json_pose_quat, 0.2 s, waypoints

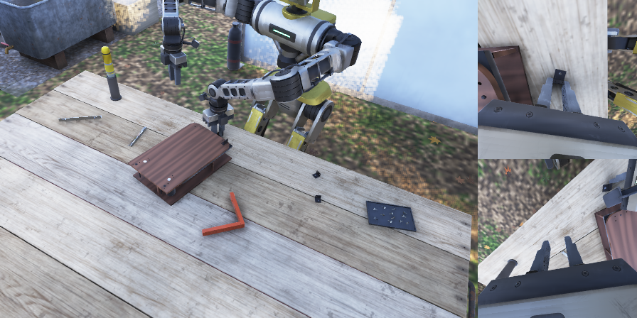R 401 -261 182, 1 0 -100, 18 98 0, 29. L 370 -57 14, 0 0 -100, -97 24 0, 20. Base. Camera 1131 686 921, -55 -45 -70, -68 74 6
{"right": {"position": [0.401, -0.261, 0.182], "rotation": [0.005, 0.089, 0.996, 0.000], "gripper": 0.029}, "left": {"position": [0.370, -0.057, 0.014], "rotation": [0.002, -0.618, 0.787, -0.001], "gripper": 0.020}, "base": [0.000, 0.000, 0.000]}

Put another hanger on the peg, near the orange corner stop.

{"left": {"position": [0.370, -0.057, 0.015], "gripper": 0.011}}
